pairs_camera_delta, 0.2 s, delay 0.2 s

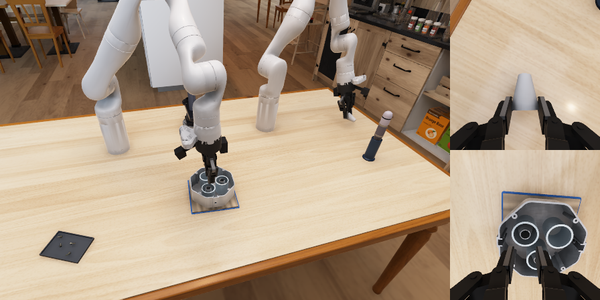R -46 72 819, 1 79 61, -26 -59 76, 27. L 574 -176 1243, 22 91 36, -71 40 -57, 33. Camera 1438, 2 -79 -61

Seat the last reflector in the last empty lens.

R: position x=+14 y=-35 z=-13 rotation rx=+2.7 ry=+8.2 rz=-3.2 grip=+5 | L: position x=-73 y=+23 z=-67 rotation rx=+0.9 ry=+11.4 rz=+20.2 grip=-9
